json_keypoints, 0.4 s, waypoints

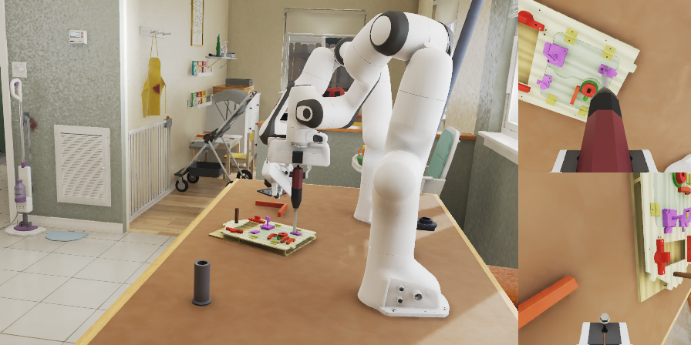R 435 -284 83, 0 67 -74, 40 68 61, 2. L 334 -3 232, 0 0 -100, -100 0 0, 34. Camera 208 1623 590, 15 -96 -22, -99 -16 4
{"right": {"points": [434.6, -364.1, 172.2, 430.3, -291.1, 76.4, 439.0, -276.4, 89.7]}, "left": {"points": [334.3, -3.0, 352.2, 307.1, -3.3, 232.2, 361.3, -3.3, 232.2]}}

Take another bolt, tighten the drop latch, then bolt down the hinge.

{"right": {"points": [424.4, -310.9, 157.8, 416.8, -223.6, 75.2, 432.4, -215.5, 84.7]}, "left": {"points": [333.2, -1.5, 349.0, 323.3, -2.1, 229.0, 343.3, -2.1, 229.0]}}
